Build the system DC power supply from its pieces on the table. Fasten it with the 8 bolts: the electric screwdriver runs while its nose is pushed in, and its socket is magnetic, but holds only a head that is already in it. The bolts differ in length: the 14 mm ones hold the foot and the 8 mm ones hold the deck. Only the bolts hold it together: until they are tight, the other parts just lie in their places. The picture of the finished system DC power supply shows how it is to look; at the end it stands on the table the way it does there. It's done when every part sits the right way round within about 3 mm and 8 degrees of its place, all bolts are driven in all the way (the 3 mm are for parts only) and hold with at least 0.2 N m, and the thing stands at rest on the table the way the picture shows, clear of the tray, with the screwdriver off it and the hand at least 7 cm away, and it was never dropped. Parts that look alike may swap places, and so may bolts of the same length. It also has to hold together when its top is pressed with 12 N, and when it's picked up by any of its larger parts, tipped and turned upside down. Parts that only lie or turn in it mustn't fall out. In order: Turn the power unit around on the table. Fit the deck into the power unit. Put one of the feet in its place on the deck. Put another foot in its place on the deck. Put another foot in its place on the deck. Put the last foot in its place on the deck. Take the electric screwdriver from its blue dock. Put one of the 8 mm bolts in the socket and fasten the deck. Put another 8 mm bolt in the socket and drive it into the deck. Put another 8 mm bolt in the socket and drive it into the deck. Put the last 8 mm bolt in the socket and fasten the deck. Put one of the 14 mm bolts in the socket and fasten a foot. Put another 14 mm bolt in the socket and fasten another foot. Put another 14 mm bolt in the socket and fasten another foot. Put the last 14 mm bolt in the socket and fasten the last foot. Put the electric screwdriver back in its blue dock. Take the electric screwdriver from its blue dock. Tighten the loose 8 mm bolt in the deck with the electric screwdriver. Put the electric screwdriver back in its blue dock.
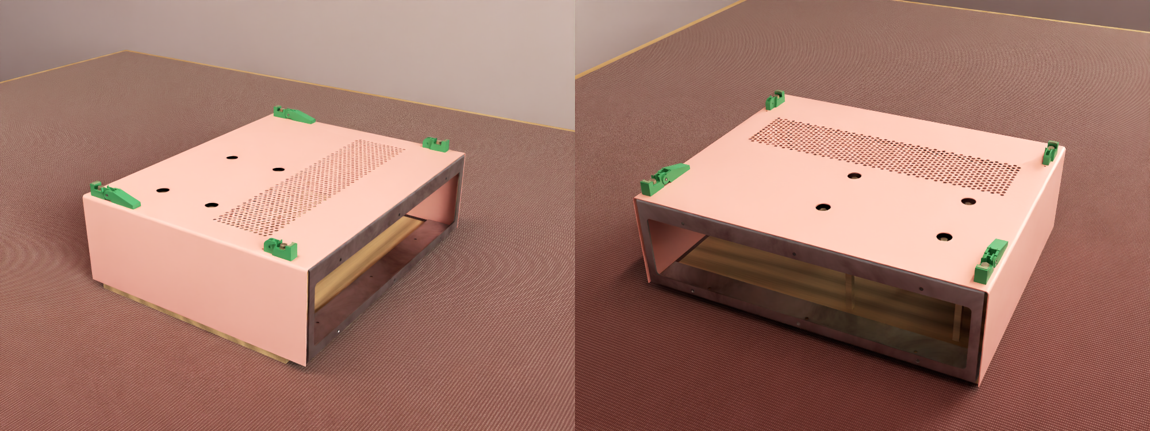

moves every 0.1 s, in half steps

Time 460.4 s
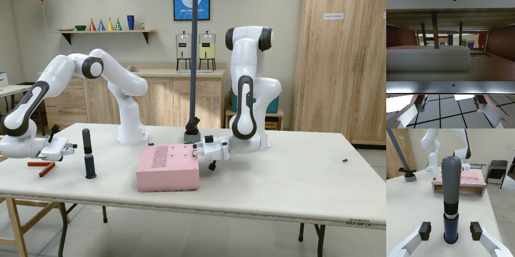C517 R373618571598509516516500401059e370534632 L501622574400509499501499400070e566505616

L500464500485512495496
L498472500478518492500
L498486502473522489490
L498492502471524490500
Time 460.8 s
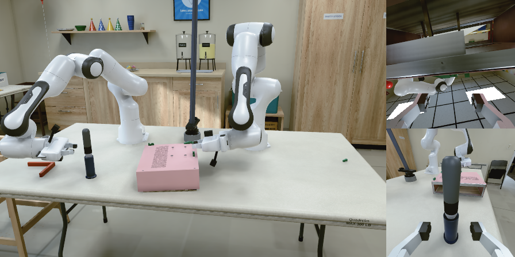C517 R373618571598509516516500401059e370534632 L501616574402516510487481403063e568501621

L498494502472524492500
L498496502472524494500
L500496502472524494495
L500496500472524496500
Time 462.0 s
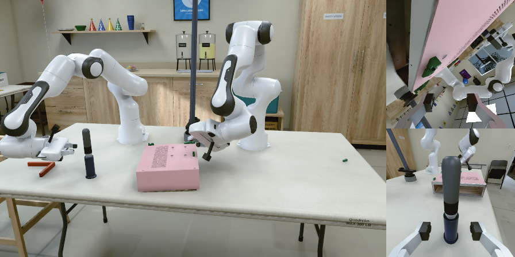C517 R373618571598509516516500401059e370534632 L501614575420541543441434453048e567499624

L500500502475526499500
L498496502476526501500
L500498500474528504496
L500500500474528504500
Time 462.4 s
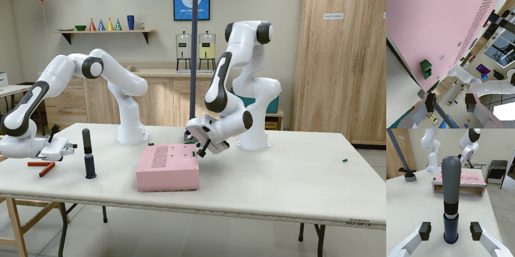C517 R373618571598509516516500401059e370534632 L501613575429549550435426480044e566499625

L500500502476526501497
L500500500476528501500
L500498498476528503500
L500500500477528505500
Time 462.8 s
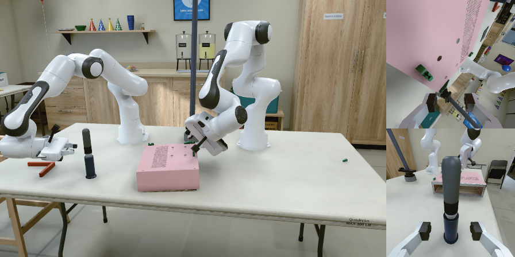C517 R373618571598509516516500401059e370534632 L501613575439557554436424508041e566499626

L500500502477528505495
L500500500476528503500
L500500500478530503500
L500500500478530505500
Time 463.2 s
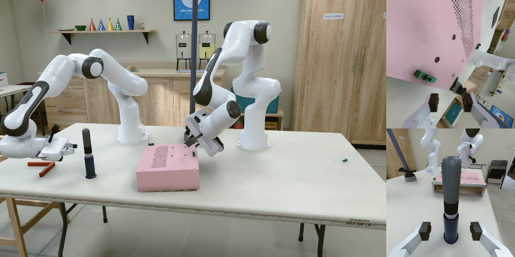C517 R373618571598509516516500401059e370534632 L501613575449565556443425535036e565499627

L500502502478530505496
L500502500478530505500
L500502500478530505500
L500500500479530507500
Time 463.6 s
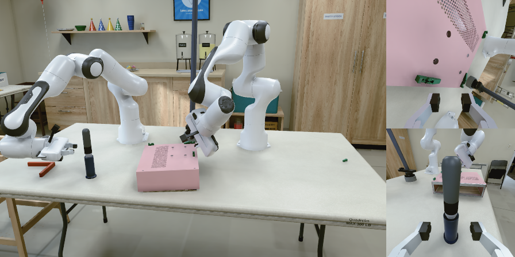C517 R373618571598509516516500401059e370534632 L502614575459572556458431558032e564498628

L500500500481530506495
L502502500481530506500
L500502500481532506500
L500502500480532504500e490498510
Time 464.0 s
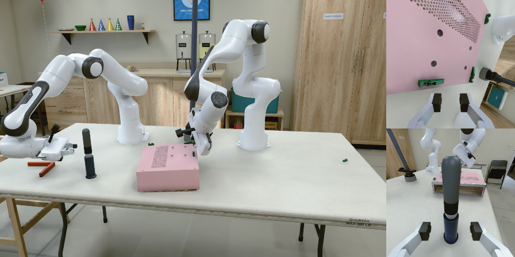C517 R373618571598509516516500401059e370534632 L502614575467577554475438574027e564498629

L500504500480532504500
L500504500481532506500
L500502500483530506503
L500502500483532506500
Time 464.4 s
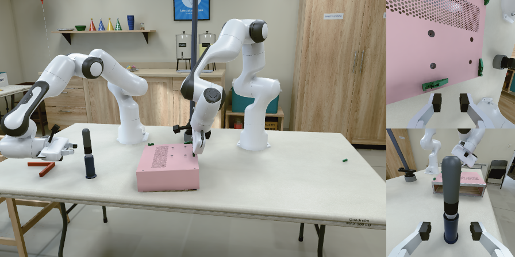C517 R373618571598509516516500401059e370534632 L502615575475583549497448586027e563497631

L500502500483532506500
L502504500483532506494
L502504500483532506500
L500504500484532503500
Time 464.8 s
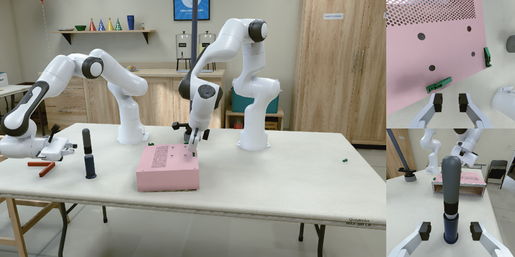C517 R373618571598509516516500401059e370534632 L502616575484589543524462589024e563497632

L500502500484534503500
L500502498485534505500
L500504498485534505500
L500504498485534505500
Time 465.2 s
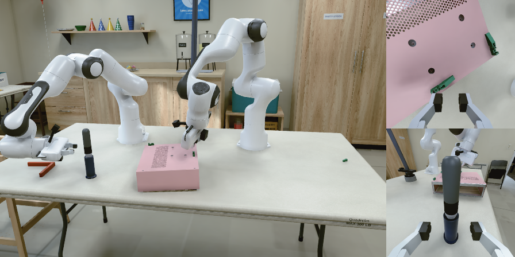C517 R373618571598509516516500401059e370534632 L502616575491593536548473583024e563496634

L500502498485534505500
L500502498486532503500
L500504500486534503500
L500506500486534503500
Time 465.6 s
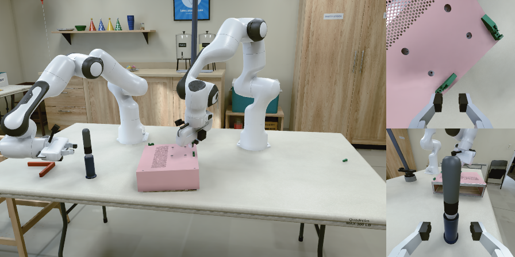C517 R373618571598509516516500401059e370534632 L502617574495596528567482572024e563496635

L500506500487534505500
L500506500487534505500
L502506498486534503500
L500504498486534503500
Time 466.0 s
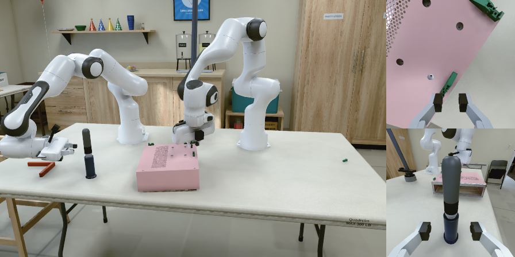C517 R373618571598509516516500401059e370534632 L502618574499598518586492551024e563495636

L498504498486534503500
L498506498486534503500
L500506498488534503500
L500506500488534501500
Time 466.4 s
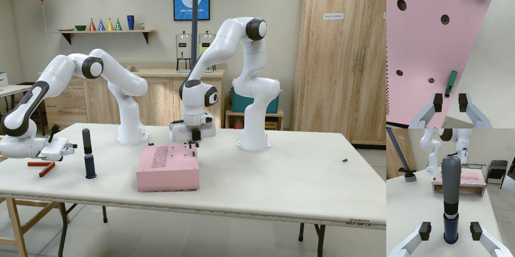C517 R373618571598509516516500401059e370534632 L502619574500600509596497527024e563495637

L500508500488534501500
L500508498488530503500
L502506498490524502500
L502506500494518499500
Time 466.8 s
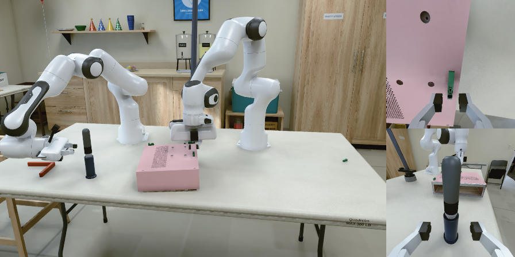C517 R373618571598509516516500401059e370534632 L502621574500600501600500506024e563495638

L500504500496510499500
hold
hold
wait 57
L500504500500502500500
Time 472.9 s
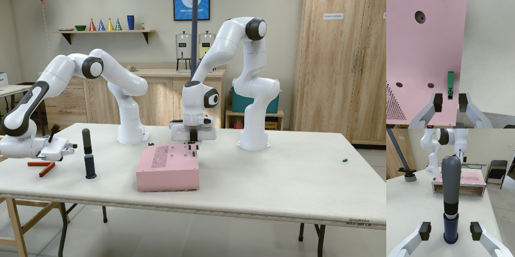C517 R373618571598509516516500401059e370534632 L502621574501600500600499503024e563495638

L500512500
L498520500
L498522500
L500518500
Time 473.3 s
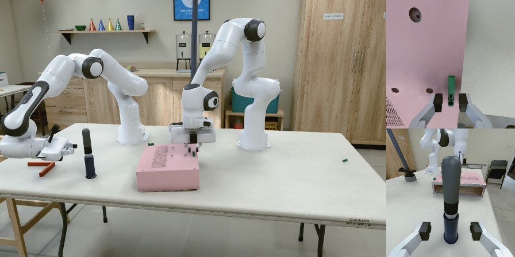C517 R373618571598509516516500401059e370534632 L502625574501600500600499502024e561496636

L500512500
L500506500
L500504500
hold
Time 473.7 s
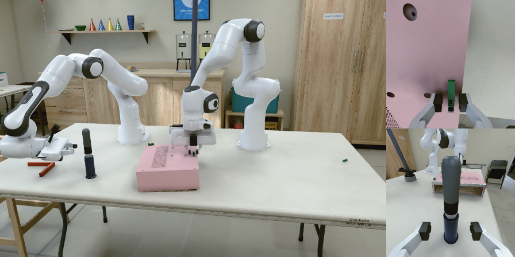C517 R373618571598509516516500401059e370534632 L502627574501600500600499502024e560497635

L500502500
L500500500500500500476
hold
hold
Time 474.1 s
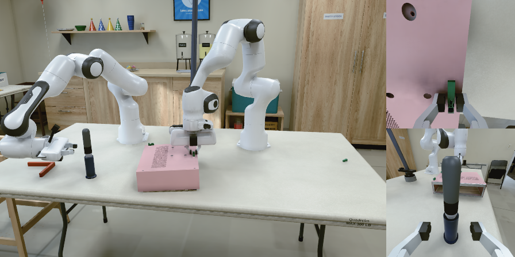C517 R373618571598509516516500401059e370534632 L502627574501600500600499502010e560497634

hold
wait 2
L500498500
L500488500
L500478498500498500500
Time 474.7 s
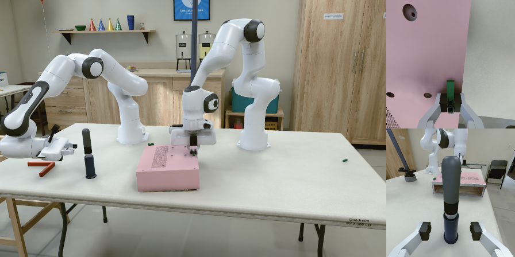C517 R373618571598509516516500401059e370534632 L502626574501600500600499502009e561496635

L498474490500488500500
L498478482502478500500
L497488476502472500500
L498496472500466500500
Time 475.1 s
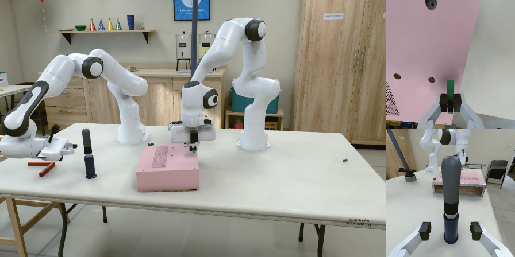C517 R373618571598509516516500401059e370534632 L501621570501600501599499517009e562496636

L498500470498464500500
L498498470498464500500
L498496472500464500500
L498498472500464500500e487508495
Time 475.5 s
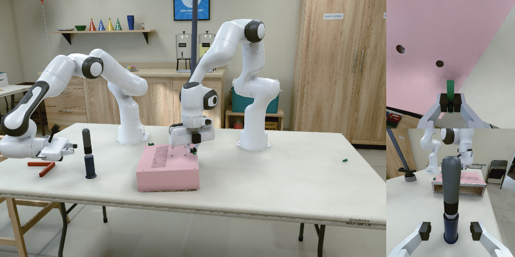C517 R373618571598509516516500401059e370534632 L501621564501600501590499544009e560497633

L498498470498466500500
L498500470498466498500
L499500467500464498500
L498500470500464500500
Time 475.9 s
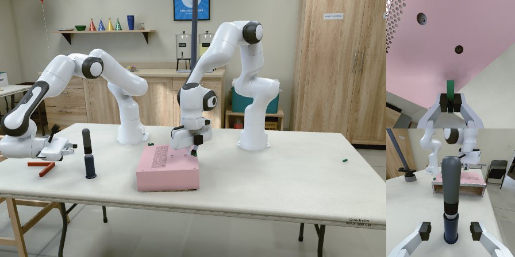C517 R373618571598509516516500401059e370534632 L500621557501600500575499566009e557499631

L498498470498464500500
L496498472500466500500
L496498472500466500500
L496498470498464500500
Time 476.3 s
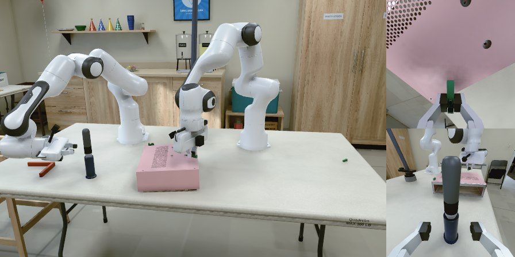C517 R373618571598509516516500401059e370534632 L500621551501600501554499584009e555501629

L496498470498464500500
L498496470500464498500
L499498467500464498500
L497496468498466500500
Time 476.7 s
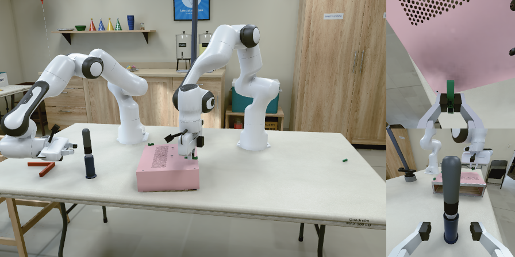C517 R373618571598509516516500401059e370534632 L499620544502600500529499596009e553504626

L498498470498466500500
L498498472498466500500
L497502476500470500500
L498506480500478500500
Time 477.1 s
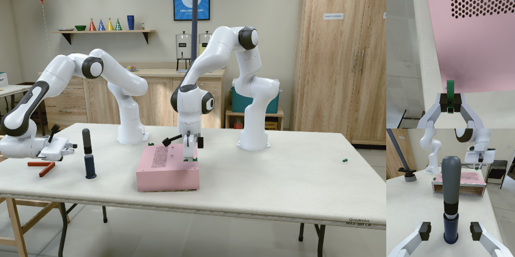C517 R373618571598509516516500401059e370534632 L498620538502600500504500600009e551506624

L499512488500488500500
L501516496
L500512500
L500504500500498500500
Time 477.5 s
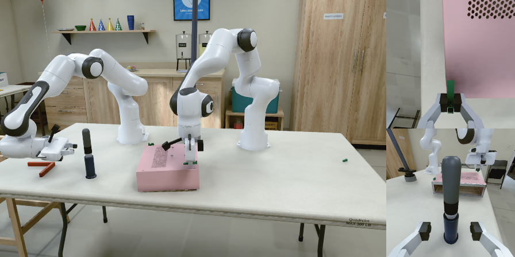C517 R373618571598509516516500401059e370534632 L498622537502600500498500600009e549508622

hold
hold
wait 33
L500502500
L500508502498500500500
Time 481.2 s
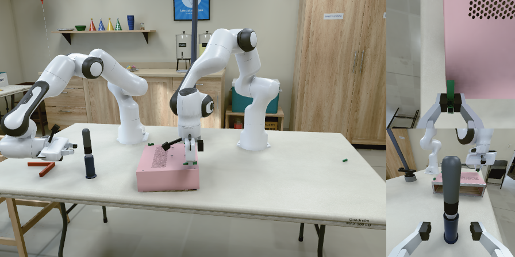C517 R373618571598509516516500401059e370534632 L498623537502600500497500600009e549508622

L500512502
L500516502497500503500
L500516500
L500512500e490506500
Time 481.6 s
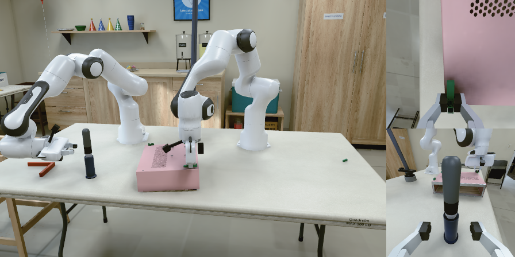C517 R373618571598509516516500401059e370534632 L498626537500600498497502600009e549509622

L500506500
L498504500
L500504500500500500515
L500502500500500500511
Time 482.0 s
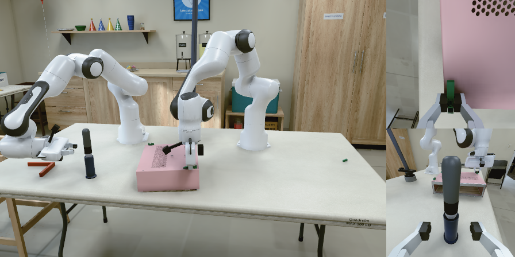C517 R373618571598509516516500401059e370534632 L498627537500600499497502600009e547510622

hold
hold
L500496500
L500490498
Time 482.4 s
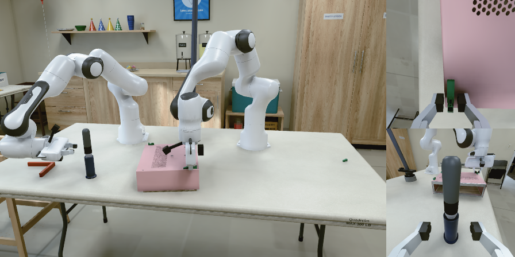C517 R373618571598509516516500401059e370534632 L498627537500600498497502600020e547510622

L500480498
L500470500
L500466500
L500474500
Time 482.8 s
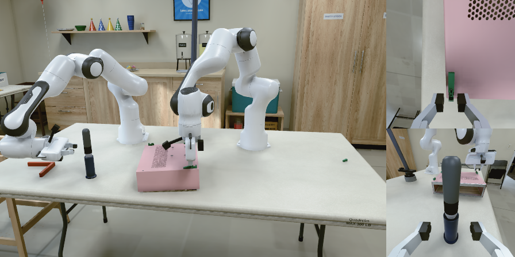C517 R373618571598509516516500401059e370534632 L498621537500600498497502600020e549507624

L500484500
hold
hold
hold
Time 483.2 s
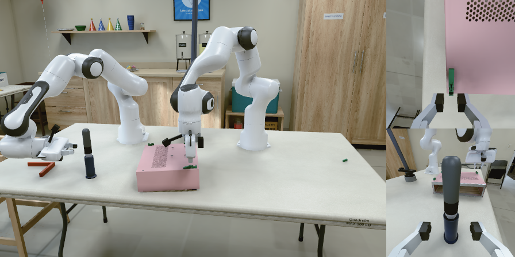C517 R373618571598509516516500401059e370534632 L498619537500600498497502600020e550507624

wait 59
L500498500
L500488500
L505480503500498500504
L529486512500492500500
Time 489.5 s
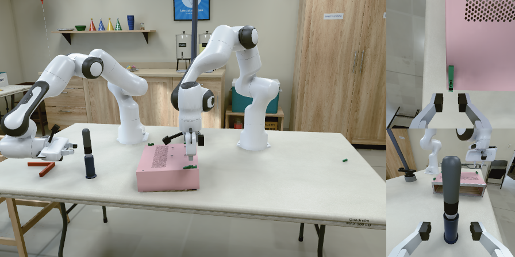C517 R373618571598509516516500401059e370534632 L499616537500600498496502600024e551505625

L558498524502482502500
L579506534502474502500
L586508541502472502500
L593510543504472501500
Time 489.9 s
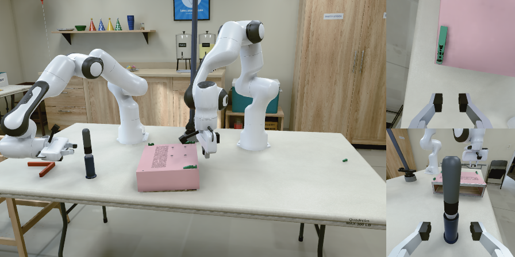C517 R373618571598509516516500401059e370534632 L516618545499600500477500597024e558499630

L597512541504470501503
L597512530504466501500
L596514516506464501503
L599514505506464501500
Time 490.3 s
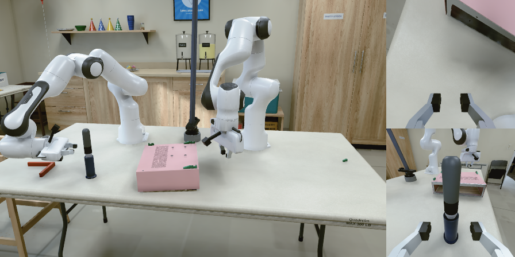C517 R373618571598509516516500401059e370534632 L537621550498600503453497588029e567495634

L603516502506466501500
L604514500504468499500
L602512498504468499504
L602510500504468499500
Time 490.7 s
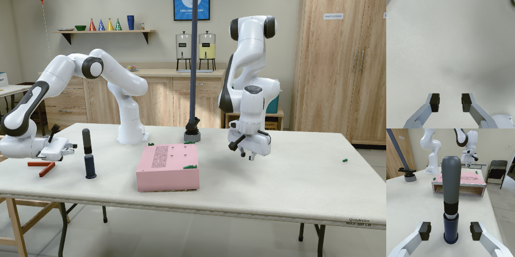C517 R373618571598509516516500401059e370534632 L560623550496600505433494574033e573494633

L603510504504470499500
L604512506504472499500
L600512509504474499503
L601512513504474499500e513502493
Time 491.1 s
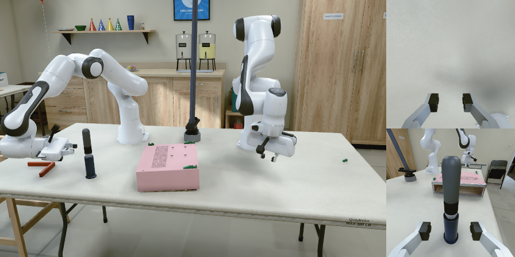C517 R373618571598509516516500401059e370534632 L582626552495600507419492558036e578494632

L601508513504474499500
L601510513504476499500
L604512517503476497503
L603514521505476497500
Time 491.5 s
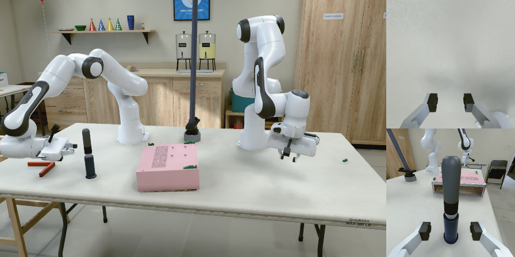C517 R373618571598509516516500401059e370534632 L604628556494599509409491541039e581494630

L601512521504476499500
L599510524504476499500
L602506525503476497500
L600506530503476497500
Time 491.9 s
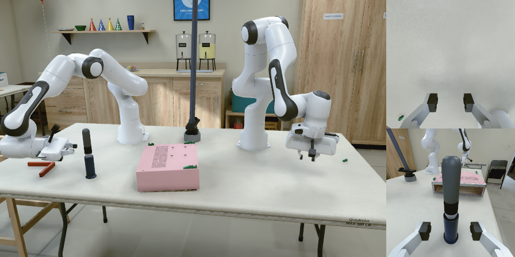C517 R373618571598509516516500401059e370534632 L626630561493599510403491524039e585496626

L597506534503474497500
L594508537505474497500
L592510537505476497500e515516472
L594510539503476497500
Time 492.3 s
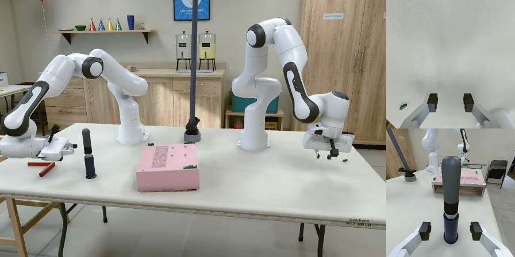C517 R373618571598509516516500401059e370534632 L646632569492599513401491505039e590499621

L597510541503474497500
L595510543505472497500
L591510544505472497500
L592510546505472497500
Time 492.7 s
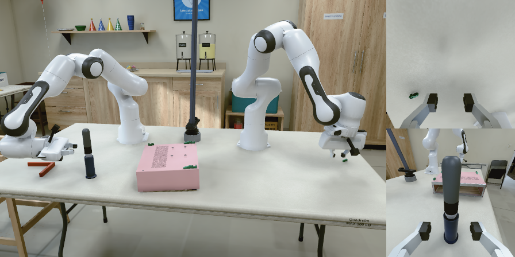C517 R373618571598509516516500401059e370534632 L667634578491599514402493484039e596503615

L591512552505470497500
L588512557505468497500e533532470
L584512560507468494500
L571512554507470494500
